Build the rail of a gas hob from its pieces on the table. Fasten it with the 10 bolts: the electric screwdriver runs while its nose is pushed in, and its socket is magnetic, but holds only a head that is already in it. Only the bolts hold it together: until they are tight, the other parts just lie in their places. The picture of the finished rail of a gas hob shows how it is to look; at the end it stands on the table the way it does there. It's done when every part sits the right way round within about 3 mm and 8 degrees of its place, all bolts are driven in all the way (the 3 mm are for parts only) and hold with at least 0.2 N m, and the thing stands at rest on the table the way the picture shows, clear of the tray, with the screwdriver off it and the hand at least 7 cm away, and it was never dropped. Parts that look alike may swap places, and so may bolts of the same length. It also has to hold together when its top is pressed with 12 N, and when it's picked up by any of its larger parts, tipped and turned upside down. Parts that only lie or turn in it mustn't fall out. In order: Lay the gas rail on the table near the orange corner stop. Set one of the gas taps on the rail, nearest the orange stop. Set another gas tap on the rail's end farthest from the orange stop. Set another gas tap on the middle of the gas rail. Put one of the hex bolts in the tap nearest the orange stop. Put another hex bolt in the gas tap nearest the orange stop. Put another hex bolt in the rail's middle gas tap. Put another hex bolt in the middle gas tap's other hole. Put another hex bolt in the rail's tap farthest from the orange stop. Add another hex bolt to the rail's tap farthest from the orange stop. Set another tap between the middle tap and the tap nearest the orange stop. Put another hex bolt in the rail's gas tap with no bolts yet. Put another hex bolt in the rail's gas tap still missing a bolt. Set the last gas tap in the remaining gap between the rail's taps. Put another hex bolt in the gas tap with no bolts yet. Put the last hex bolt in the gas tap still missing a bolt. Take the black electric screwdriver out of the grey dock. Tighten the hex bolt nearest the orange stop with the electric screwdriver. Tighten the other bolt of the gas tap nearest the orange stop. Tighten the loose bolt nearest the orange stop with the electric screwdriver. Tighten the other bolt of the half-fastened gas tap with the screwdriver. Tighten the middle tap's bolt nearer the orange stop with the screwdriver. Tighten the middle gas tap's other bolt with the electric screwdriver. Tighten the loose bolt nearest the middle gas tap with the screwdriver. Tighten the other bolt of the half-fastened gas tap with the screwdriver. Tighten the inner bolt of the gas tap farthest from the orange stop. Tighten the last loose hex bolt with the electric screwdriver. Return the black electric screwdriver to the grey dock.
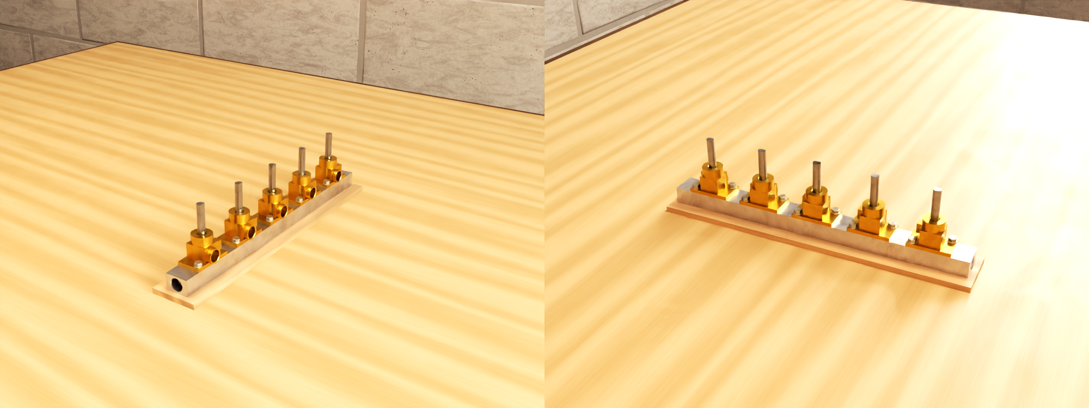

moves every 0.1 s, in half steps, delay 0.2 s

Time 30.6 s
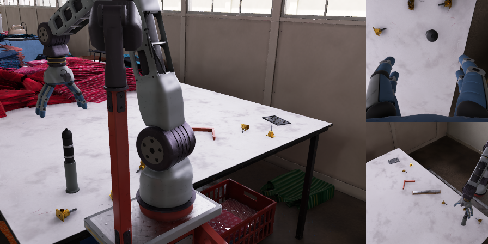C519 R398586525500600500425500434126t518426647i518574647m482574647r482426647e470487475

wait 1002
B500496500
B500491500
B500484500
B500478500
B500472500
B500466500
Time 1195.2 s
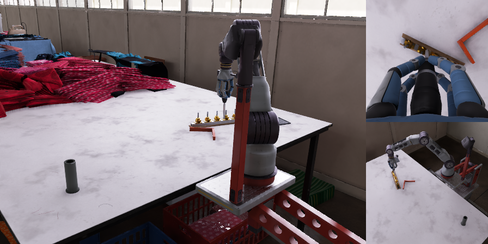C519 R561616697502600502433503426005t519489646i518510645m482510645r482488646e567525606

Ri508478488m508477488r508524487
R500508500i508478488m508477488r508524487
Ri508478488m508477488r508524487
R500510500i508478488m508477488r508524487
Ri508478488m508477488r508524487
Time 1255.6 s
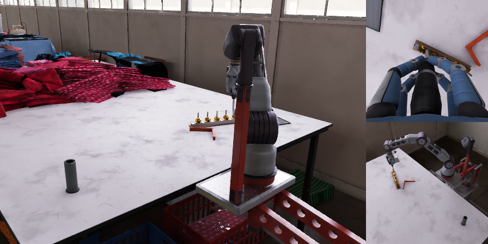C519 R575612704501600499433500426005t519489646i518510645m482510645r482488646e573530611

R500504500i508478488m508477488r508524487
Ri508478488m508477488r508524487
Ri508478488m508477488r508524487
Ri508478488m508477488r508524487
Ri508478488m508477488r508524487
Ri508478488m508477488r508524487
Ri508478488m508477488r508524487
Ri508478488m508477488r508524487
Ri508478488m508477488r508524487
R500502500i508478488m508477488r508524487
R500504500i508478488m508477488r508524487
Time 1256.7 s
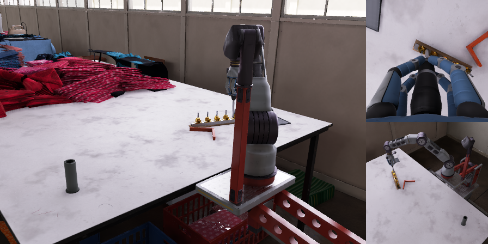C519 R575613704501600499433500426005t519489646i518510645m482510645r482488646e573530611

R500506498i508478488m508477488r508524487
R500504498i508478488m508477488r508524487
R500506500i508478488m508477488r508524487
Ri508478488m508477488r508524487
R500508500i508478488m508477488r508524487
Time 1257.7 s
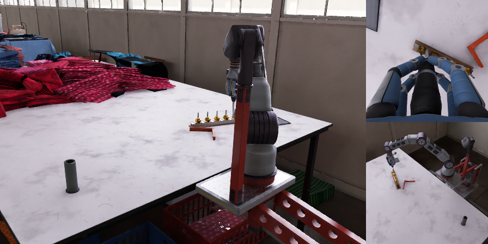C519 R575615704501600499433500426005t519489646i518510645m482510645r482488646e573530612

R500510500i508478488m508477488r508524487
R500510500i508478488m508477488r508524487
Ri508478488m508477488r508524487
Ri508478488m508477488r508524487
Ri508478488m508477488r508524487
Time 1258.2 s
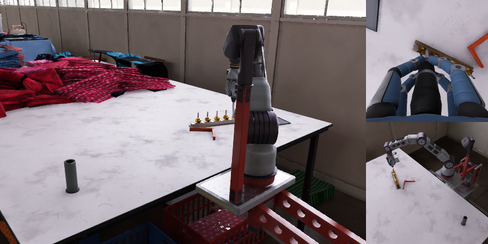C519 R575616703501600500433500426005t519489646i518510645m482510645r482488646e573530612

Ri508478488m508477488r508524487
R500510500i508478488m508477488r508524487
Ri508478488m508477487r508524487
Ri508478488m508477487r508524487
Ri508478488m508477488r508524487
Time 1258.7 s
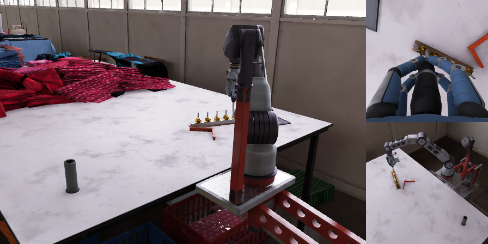C519 R575616703501600500433500426005t519489646i518510645m482510645r482488646e573531612

Ri508478488m508477488r508524487
R500510500i508478488m508477488r508524487
Ri508478488m508477488r508524487
Ri508478488m508477488r508524487
Ri508478488m508477488r508524487
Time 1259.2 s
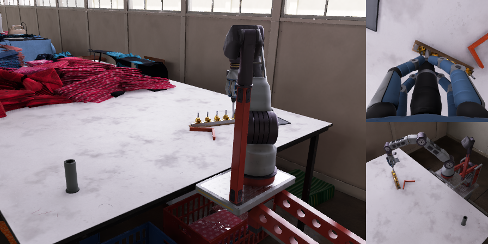C519 R575617703501600499433500426005t519489646i518510645m482510645r482488646e573531612

Ri508478488m508477488r508524487
Ri508478488m508477488r508524487
R500510500i508478488m508477488r508524487
Ri508478488m508477488r508524487
Ri508478489m508477488r508524487
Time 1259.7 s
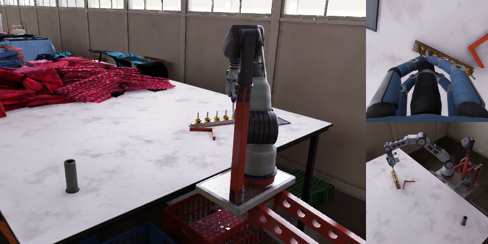C519 R575617703501600499433500426005t519489646i518510645m482510645r482488646e573531612

Ri508478489m508477488r508524487
Ri508478488m508477488r508524487
Ri508478488m508477488r508524487
Ri508478488m508477488r508524487
Ri508478488m508477488r508524487
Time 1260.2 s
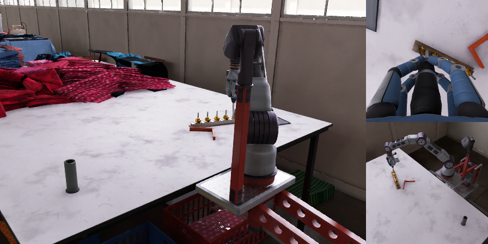C519 R575617703501600499433500426005t519489646i518510645m482510645r482488646e573531612

R500508500i508478489m508477488r508524487
Ri508478488m508477488r508524487
R500510500i508478488m508477488r508524487
Ri508478488m508477488r508524487
Ri508478489m508477488r508524487
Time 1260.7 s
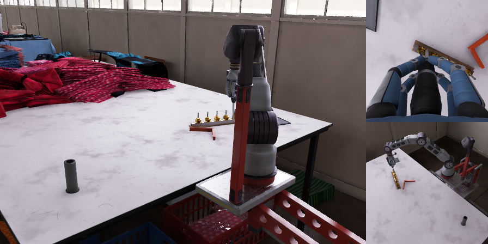C519 R575617703501600499433500426005t519489646i518510645m482510645r482488646e573531612

Ri508478489m508477488r508524487
Ri508478489m508477488r508524487
Ri508478488m508477488r508524487
Ri508478488m508477488r508524487
Ri508478488m508477488r508524487
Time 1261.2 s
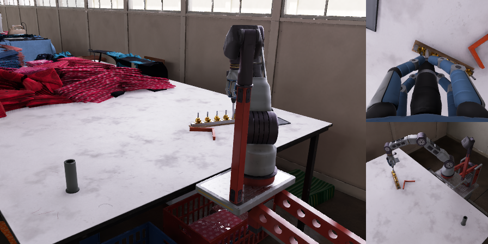C519 R575617703501600499433500425005t519489646i518510645m482510645r482488646e573531612

Ri508478489m508477488r508524487
Ri508478489m508477488r508524487
Ri508478489m508477488r508524487
Ri508478488m508477488r508524487
Ri508478488m508477488r508524487
Ri508478488m508477488r508524487
Ri508478489m508477488r508524487
Ri508478489m508477488r508524487
Ri508478489m508477488r508524487
Ri508478488m508477488r508524487
Ri508478488m508477488r508524487
Ri508478488m508477488r508524487
Ri508478489m508477488r508524487
Ri508478489m508477488r508524487
Ri508478489m508477488r508524487
Ri508478488m508477488r508524487
Ri508478488m508477488r508524487
Ri508478488m508477488r508524487
Ri508478489m508477488r508524487
Ri508478489m508477488r508524487
Ri508478488m508477488r508524487
Ri508478488m508477488r508524487
Ri508478488m508477488r508524487
Ri508478489m508477488r508524487
Ri508478489m508477488r508524487
Ri508478488m508477488r508524487
Ri508478488m508477488r508524487
Ri508478488m508477488r508524487
Ri508478488m508477488r508524487
Ri508478489m508477488r508524487
Ri508478489m508477488r508524487
Ri508478488m508477488r508524487
Ri508478488m508477488r508524487
Ri508478488m508477488r508524487
Ri508478488m508477488r508524487
Ri508478488m508477488r508524487
Ri508478488m508477488r508524487
Ri508478488m508477488r508524487
Ri508478488m508477488r508524487
Ri508478488m508477488r508524487
R500504500i508478488m508477488r508524487
R500498500i508478488m508477488r508524487
R500492500i508478488m508477488r508524487
R500486500i508478488m508477488r508524487
R500474500i508478488m508477488r508524487
R500458500i508478488m508477488r508524487
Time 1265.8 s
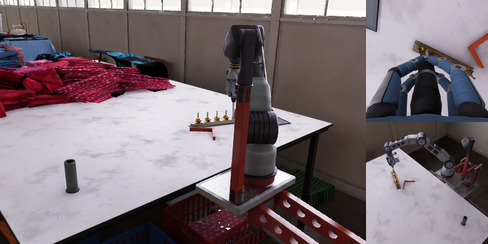C519 R575616703501600499433500426005t519489646i518510645m482510645r482488646e573531612

R502446502i508478488m508477488r508524487
R504436504i508478488m508477488r508524487
R518446518i508478488m508477488r508524487
R533468533502500500500i508478488m508477488r508524487
R533500533i508478488m508477487r508524487
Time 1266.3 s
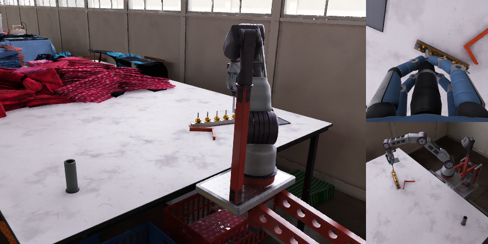C519 R575605704501600499433500426005t519489646i518510645m482510645r482488646e573529610

R518522520i508478488m508477487r508524487
R506532510500500502500i508478488m508477488r508524487
R504522502i508478488m508477488r508524487
R502514498i508478488m508477488r508524487
R500508498i508478488m508477487r508524487
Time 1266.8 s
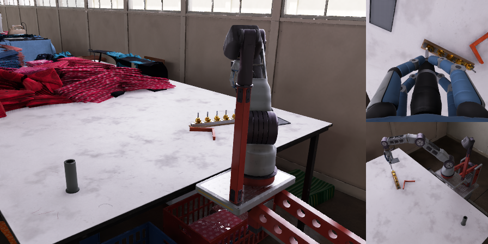C519 R581606710501600500433500426005t519489646i518510645m482510645r482488646e576535616

R500504500i508478488m508477487r508524487
Ri508478488m508477488r508524487
R500500500i508478488m508477488r508524487
Ri508478488m508477488r508524487
Ri508478488m508477487r508524487
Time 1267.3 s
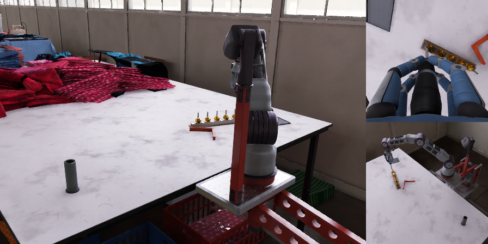C519 R581608710500600500433500426005t519489646i518510645m482510645r482488646e576535616

Ri508478488m508477487r508524487
Ri508478488m508477488r508524487
Ri508478488m508477488r508524487
Ri508478488m508477488r508524487
Ri508478488m508477487r508524487
Ri508478488m508477487r508524487
Ri508478488m508477488r508524487
Ri508478488m508477488r508524487
Ri508478488m508477488r508524487
Ri508478488m508477487r508524487
Ri508478488m508477487r508524487
Ri508478488m508477488r508524487
Ri508478488m508477488r508524487
Ri508478488m508477488r508524487
Ri508478488m508477487r508524487
Ri508478488m508477487r508524487
Ri508478488m508477488r508524487
Ri508478488m508477488r508524487
Ri508478488m508477488r508524487
Ri508478488m508477487r508524487
Ri508478488m508477487r508524487
Ri508478488m508477488r508524487
Ri508478488m508477488r508524487
Ri508478488m508477488r508524487
Ri508478488m508477487r508524487
Ri508478488m508477487r508524487
Ri508478488m508477488r508524487
Ri508478488m508477488r508524487
Ri508478488m508477488r508524487
Ri508478488m508477487r508524487
Ri508478488m508477487r508524487
Ri508478488m508477488r508524487
Ri508478488m508477488r508524487
Ri508478488m508477488r508524487
Ri508478488m508477487r508524487
Ri508478488m508477487r508524487
Ri508478488m508477488r508524487
Ri508478488m508477488r508524487
Ri508478488m508477488r508524487
Ri508478488m508477487r508524487
Ri508478488m508477487r508524487
Ri508478488m508477488r508524487
Ri508478488m508477488r508524487
Ri508478488m508477488r508524487
Ri508478488m508477487r508524487
Ri508478488m508477487r508524487
Ri508478488m508477487r508524487
Ri508478488m508477488r508524487
Ri508478488m508477488r508524487
Ri508478488m508477488r508524487
Ri508478488m508477487r508524487
Ri508478488m508477487r508524487
Ri508478488m508477488r508524487
Ri508478488m508477488r508524487
Ri508478488m508477488r508524487
Ri508478488m508477487r508524487
Ri508478488m508477487r508524487
Ri508478488m508477487r508524487
Ri508478488m508477488r508524487
Ri508478488m508477488r508524487
Ri508478488m508477488r508524487
Ri508478488m508477487r508524487
Ri508478488m508477487r508524487
Ri508478488m508477488r508524487
Ri508478488m508477488r508524487
Ri508478488m508477488r508524487
Ri508478488m508477487r508524487
Ri508478488m508477487r508524487
Ri508478488m508477487r508524487
Ri508478488m508477488r508524487
Ri508478488m508477488r508524487
Ri508478488m508477488r508524487
Ri508478488m508477487r508524487
Ri508478488m508477487r508524487
Ri508478488m508477487r508524487
Ri508478488m508477488r508524487
Ri508478488m508477488r508524487
Ri508478488m508477488r508524487
Ri508478488m508477487r508524487
Ri508478488m508477487r508524487
Ri508478488m508477487r508524487
Ri508478488m508477488r508524487
Ri508478488m508477488r508524487
Ri508478488m508477488r508524487
Ri508478488m508477487r508524487
Ri508478488m508477487r508524487
Ri508478488m508477487r508524487
Ri508478488m508477488r508524487
Ri508478488m508477488r508524487
Ri508478488m508477487r508524487
Ri508478488m508477487r508524487
Ri508478488m508477487r508524487
Ri508478488m508477488r508524487
Ri508478488m508477488r508524487
Ri508478488m508477487r508524487
Ri508478488m508477487r508524487
Ri508478488m508477487r508524487
Ri508478488m508477488r508524487
Ri508478488m508477488r508524487
Ri508478488m508477487r508524487
Ri508478488m508477487r508524487
Ri508478488m508477487r508524487
R500500500i508478488m508477487r508524487
R502504500i508478488m508477488r508524487
R504506500i508478488m508477488r508524487
R504506500500500502500i508478488m508477487r508524487
R502508500i508478488m508477487r508524487
R500508500i508478488m508477487r508524487
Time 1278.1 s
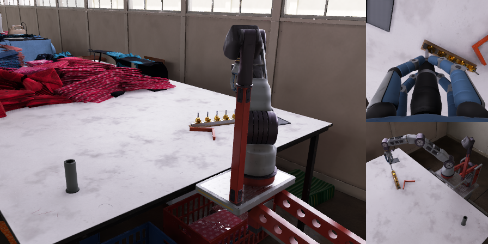C519 R582610710500600500433500426005t519489646i518510645m482510645r482488646e577535616

R500508500i508478488m508477487r508524487
R500506498i508478488m508477487r508524487
R500508498i508478488m508477487r508524487
R500506500i508478488m508477487r508524487
R500504500i508478488m508477487r508524487
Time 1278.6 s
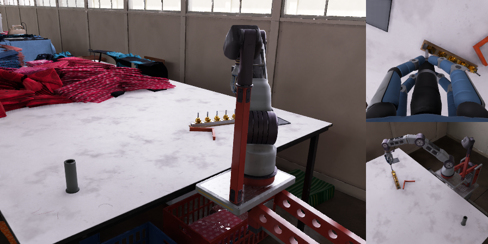C519 R582612710499600500433500426005t519489646i518510645m482510645r482488646e577535616

R500500500i508478488m508477487r508524487
Ri508478488m508477488r508524487
Ri508478488m508477487r508524487
Ri508478488m508477487r508524487
Ri508478488m508477487r508524487
Ri508478488m508477487r508524487
Ri508478488m508477487r508524487
Ri508478488m508477487r508524487
R500500500i508478488m508477487r508524487
R500504500i508478488m508477487r508524487
R500506500i508478488m508477487r508524487
R500504500i508478488m508477487r508524487
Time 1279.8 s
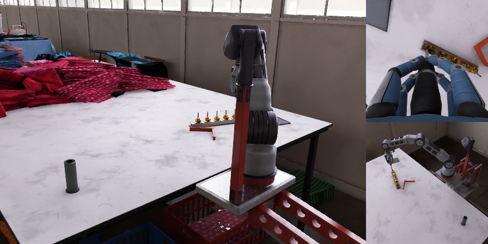C519 R582613710499600500433500426005t519489646i518510645m482510645r482488646e577536616

R500504500i508478488m508477487r508524487
R500504500i508478488m508477488r508524487
R500502500i508478488m508477488r508524487
R500502500i508478488m508477488r508524487
R500506500i508478488m508477487r508524487
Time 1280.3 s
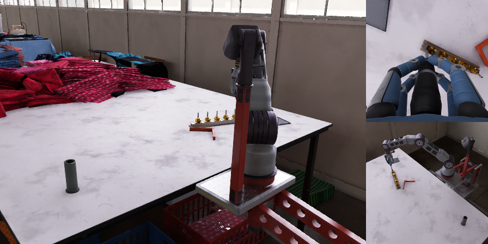C519 R582615710499600500433500426005t519489646i518510645m482510645r482488646e577536617

R500508498i508478488m508477487r508524487
R500510498i508478488m508477488r508524487
R500508500i508478488m508477488r508524487
R500510500i508478488m508477488r508524487
Ri508478488m508477488r508524487
R500508500i508478488m508477488r508524487
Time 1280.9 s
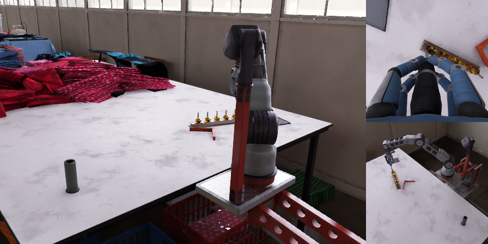C519 R582616710499600501433500426005t519489646i518510645m482510645r482488646e577536617

Ri508478488m508477488r508524487
R500508500i508478488m508477488r508524487
Ri508478488m508477488r508524487
R500508500i508478488m508477488r508524487
Ri508478488m508477488r508524487
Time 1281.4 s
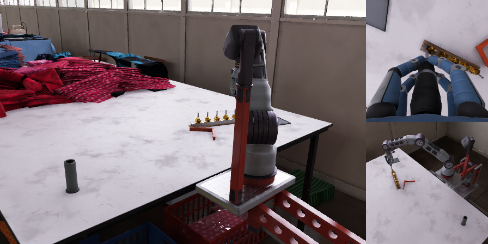C519 R582616710499600501433500426005t519489646i518510645m482510645r482488646e577536617

R500508500i508478488m508477488r508524487
Ri508478488m508477488r508524487
R500508500i508478488m508477488r508524487
Ri508478488m508477488r508524487
R500508500i508478488m508477488r508524487
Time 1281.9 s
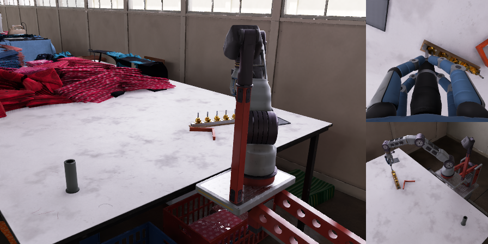C519 R582616710499600500433500426005t519489646i518510645m482510645r482488646e577536617

Ri508478488m508477488r508524487
R500508500i508478488m508477488r508524487
Ri508478488m508477488r508524487
R500508500i508478488m508477488r508524487
Ri508478488m508477488r508524487
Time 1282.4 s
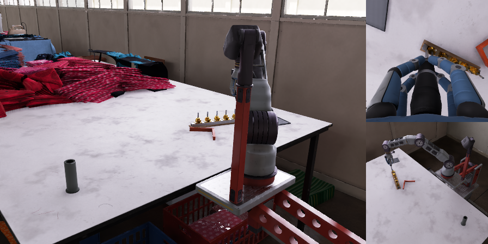C519 R582616710499600500433500426005t519489646i518510645m482510645r482488646e577536617

R500508500i508478488m508477488r508524487
Ri508478488m508477488r508524487
R500508500i508478488m508477488r508524487
Ri508478488m508477488r508524487
Ri508478488m508477488r508524487
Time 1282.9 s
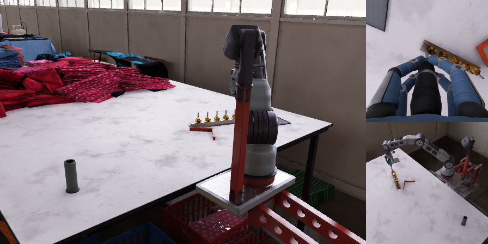C519 R582617710499600500433500426005t519489646i518510645m482510645r482488646e577536617

R500508500i508478488m508477488r508524487
Ri508478488m508477488r508524487
Ri508478488m508477488r508524487
R500508500i508478488m508477488r508524487
Ri508478489m508477488r508523488
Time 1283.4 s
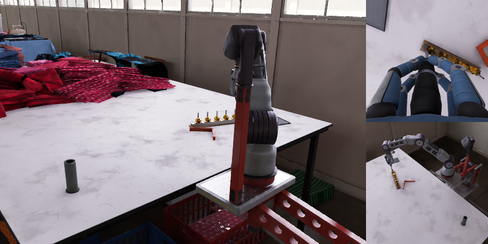C519 R582617710499600500433500426005t519489646i518510645m482510645r482488646e577536617

R500508500i508478488m508477488r508524487
Ri508478488m508477488r508524487
Ri508478488m508477488r508524487
Ri508478489m508477488r508524488
Ri508478489m508477488r508524488
Ri508478488m508477488r508524487
Ri508478488m508477488r508524487
Ri508478488m508477488r508524487
Ri508478488m508477488r508524487
Ri508478488m508477488r508524487
Ri508478488m508477488r508524487
Ri508478488m508477488r508524487
Ri508478488m508477488r508524487
Ri508478488m508477488r508524487
Ri508478488m508477488r508524487
Ri508478488m508477488r508524487
Ri508478488m508477488r508524487
Ri508478488m508477488r508524487
Ri508478488m508477488r508524487
Ri508478488m508477488r508524487
Ri508478488m508477488r508524487
Ri508478488m508477488r508524487
Ri508478488m508477488r508524487
Ri508478488m508477488r508524487
Ri508478488m508477488r508524487
Ri508478488m508477488r508524487
Ri508478488m508477488r508524487
Ri508478488m508477488r508524487
Ri508478488m508477488r508524487
Ri508478489m508477488r508524488
Ri508478489m508477488r508524488
Ri508478488m508477488r508524487
Ri508478488m508477488r508524487
Ri508478488m508477488r508524487
Ri508478488m508477488r508524487
Ri508478488m508477488r508524487
Ri508478488m508477488r508524487
Ri508478488m508477488r508524487
Ri508478488m508477488r508524487
Ri508478488m508477488r508524487
Ri508478488m508477488r508524487
Ri508478488m508477488r508524487
Ri508478488m508477488r508524487
Ri508478488m508477488r508524487
Ri508478488m508477488r508524487
Ri508478488m508477488r508524487
Ri508478488m508477488r508524487
Ri508478488m508477488r508524487
Ri508478488m508477488r508524487
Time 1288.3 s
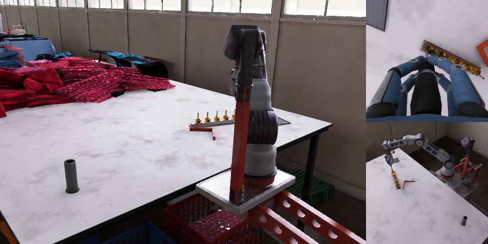C519 R582617710499600501433500426005t519489646i518510645m482510645r482488646e577536617

Ri508478488m508477488r508524488
Ri508478488m508477488r508524488
Ri508478488m508477488r508524487
Ri508478488m508477488r508524487
Ri508478488m508477488r508524487
Ri508478488m508477488r508524487
Ri508478488m508477488r508524488
Ri508478488m508477488r508524488
Ri508478488m508477488r508524487
Ri508478488m508477488r508524487
Ri508478488m508477488r508524487
Ri508478488m508477488r508524487
Ri508478488m508477488r508524488
Ri508478488m508477488r508524488
Ri508478488m508477488r508524487
Ri508478488m508477488r508524487
Ri508478488m508477488r508524487
Ri508478488m508477488r508524488
Ri508478488m508477488r508524488
Ri508478488m508477488r508524487
Ri508478488m508477488r508524487
Ri508478488m508477488r508524487
Ri508478488m508477488r508524488
Ri508478488m508477488r508524488
Ri508478488m508477488r508524487
Ri508478488m508477488r508524487
Ri508478488m508477488r508524487
Ri508478488m508477488r508524488
Ri508478488m508477488r508524488
Ri508478488m508477488r508524487
Ri508478488m508477488r508524487
Ri508478488m508477488r508524487
Ri508478488m508477488r508524488
Ri508478488m508477488r508524488
Ri508478488m508477488r508524487
Ri508478488m508477488r508524487
Ri508478488m508477488r508524487
Ri508478488m508477488r508524487
Ri508478488m508477488r508524488
Ri508478488m508477488r508524488
Ri508478488m508477488r508524487
Ri508478488m508477488r508524487
Ri508478488m508477488r508524487
Ri508478488m508477488r508524488
Ri508478488m508477488r508524488
Ri508478488m508477488r508524487
Ri508478488m508477488r508524487
Ri508478488m508477488r508524487
Ri508478488m508477488r508524488
Ri508478488m508477488r508524488
Ri508478488m508477488r508524487
Ri508478488m508477488r508524487
Ri508478488m508477488r508524487
Ri508478488m508477488r508524487
Ri508478488m508477488r508524488
Ri508478488m508477488r508524488
Ri508478488m508477488r508524487
Ri508478488m508477488r508524487
Ri508478488m508477488r508524487
Ri508478488m508477488r508524488
Ri508478488m508477488r508524488
Ri508478488m508477488r508524487
Ri508478488m508477488r508524487
Ri508478488m508477488r508524487
Ri508478488m508477488r508524487
Ri508478488m508477488r508524488
Ri508478488m508477488r508524488
Ri508478488m508477488r508524487
Ri508478488m508477488r508524487
Ri508478488m508477488r508524487
Ri508478488m508477488r508524488
Ri508478488m508477488r508524488
Ri508478488m508477488r508524487
Ri508478488m508477488r508524487
Ri508478488m508477488r508524487
Ri508478488m508477488r508524487
Ri508478488m508477488r508524488
Ri508478488m508477488r508524488
Ri508478488m508477488r508524487
Ri508478488m508477488r508524487
Ri508478488m508477488r508524487
Ri508478488m508478488r508524487
Ri508478488m508478488r508524488
Ri508478488m508477488r508524488
Ri508478488m508477488r508524487
Ri508478488m508477488r508524487
Ri508478488m508478488r508524487
Ri508478488m508478488r508524487
Ri508478488m508478488r508524487
Ri508478488m508477488r508524488
Ri508478488m508477488r508523488
Ri508478488m508477488r508524487
Ri508478488m508478488r508524487
Ri508478488m508478488r508524487
Ri508478488m508478488r508524487
Ri508478488m508477488r508524488
Ri508478488m508477488r508523488
Ri508478488m508478488r508524487
Ri508478488m508478488r508524487
Ri508478488m508478488r508524487
Ri508478488m508478488r508524488
Ri508478488m508478488r508523488
Ri508478488m508478488r508523487
Ri508478488m508478488r508524487
Ri508478488m508478488r508524488
Ri508478488m508478488r508523488
Ri508478488m508478488r508523488
Ri508478488m508478488r508523488
Ri508478488m508478488r508524488
Ri508478488m508478488r508524488
Ri508478488m508478488r508523488
Ri508478488m508478488r508523487
Ri508478488m508478488r508524487
R500504500i508478488m508478488r508524488
R500500500i508478488m508478488r508523488
R500492500i508478488m508478488r508523488
R500486500i508478488m508478488r508523488
R500474500i508478488m508478488r508524487
R500456498i508478488m508478488r508524487
R498442498i508478488m508478488r508524487
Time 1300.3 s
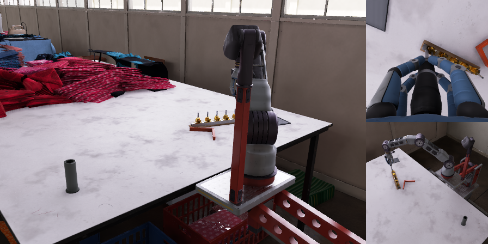C519 R582615710499600500433500426005t519489646i518510645m482510645r482488646e577536617

R496428498i508478488m508478488r508523487
R480424486496498496500i508478488m508478488r508523487
R457428469492494492500i508478488m508478488r508524488
R433448452490490492500i508478488m508478488r508524488
R421474440490488490500i508478488m508478488r508524487
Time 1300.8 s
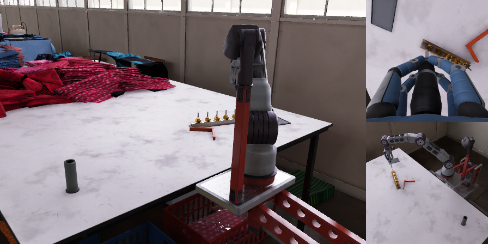C519 R579598708501600499434500425005t519489646i518510645m482510645r482488646e576533614

R412490434488488490500i508478488m508478488r508524487
R412492432488488490500i508478488m508478488r508524487
R412494434486488490500i508478488m508478488r508524487
R412496434486488488500i508478488m508478488r508524487
R410498436484486488500i508478488m508478488r508524487
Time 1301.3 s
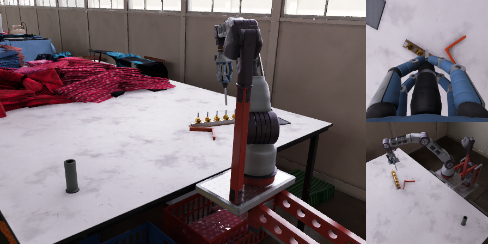C519 R557593691511599489442497418005t519489646i518510645m482510645r482488646e564524605

R410496436484486490500i508478488m508478488r508524487
R410498438482486490500i508478488m508478488r508524487
R412498436482484490500i508478488m508478488r508524487
R412502436482484492500i508478488m508478488r508524487
R412500434482484492500i508478488m508478488r508524487
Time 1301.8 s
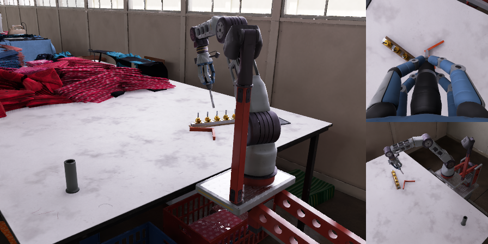C519 R534592674523595477453490412005t519490646i518510645m482510645r482489646e551522599

R414502434482484494500i508478488m508478488r508524487
R414502434482484494500i508478488m508478488r508524487
R416502434484486496500i508478488m508478488r508524487
R416504432484484496500i508478488m508478488r508524487
R420500428484484498500i508478488m508478488r508524487
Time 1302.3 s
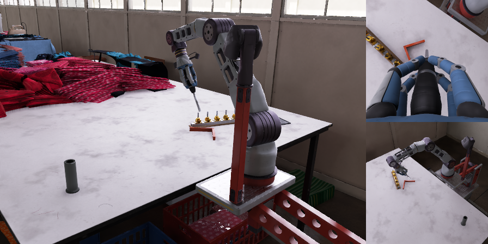C519 R510593656533588467465479409005t519490646i518510645m482510645r482489646e538524596

R418502426484484500500i508478488m508478488r508524487
R422498424486484502500i508478488m508478488r508524487
R422496424486484504500i508478488m508478488r508524487
R426492420488484506500i508478488m508478488r508524487
R428494420490484506500i508478488m508478488r508524487
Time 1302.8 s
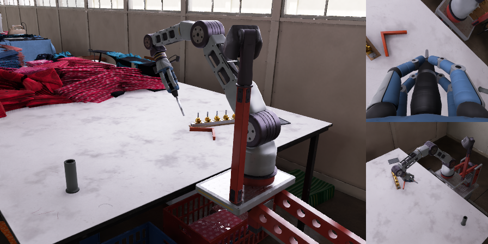C519 R489593636539583461479467408005t519490646i518510645m482510645r482489646e526526590

R430490418492486508500i508478488m508478488r508524487
R430490418494486510500i508478488m508478488r508524487
R434486416496484512500i508478488m508478488r508524487
R436486416496484512500i508478488m508478488r508524487
R436484414498484514500i508478488m508478488r508524487
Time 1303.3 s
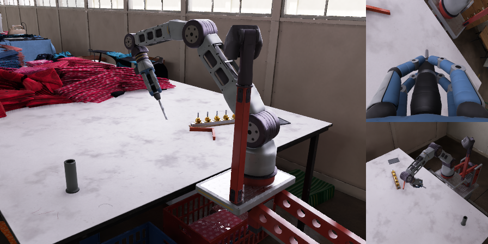C519 R469591614540583461496459409004t519490646i518510645m482510645r482489646e518524580

R436486412500486516500i508478488m508478488r508524487
R440484409500486516500i508478488m508478488r508524487
R442484409502484516500i508478488m508478488r508524487
R442484409504484516500i508478488m508478488r508524487
R444482409504486518500i508478488m508478488r508524487
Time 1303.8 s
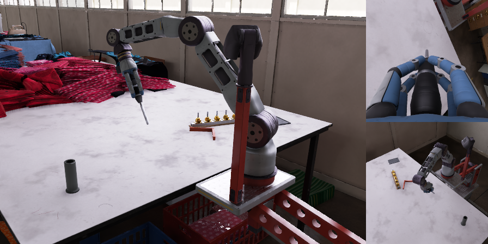C519 R452588590534588466515460410004t519490646i518510645m482510645r482489646e514521568

R446480409506486518500i508478488m508478488r508524487
R448480407508484518500i508478488m508478488r508524487
R448484405508484518500i508478488m508478488r508524487
R450484405508486518500i508478488m508478488r508524487
R448484405508488516500i508478488m508478488r508524487
